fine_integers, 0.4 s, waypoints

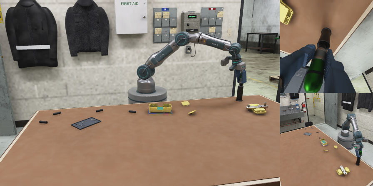R 25 736 147, -19 23 -95, -78 -63 1, 29. Base. Camera 1810 648 550, -89 -35 -28, -36 93 -2
2511,73588,14744,-26979,12849,4190,2926,0,0,0

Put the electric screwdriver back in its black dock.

2436,73508,14177,-26970,12841,4189,7,1,-1,0
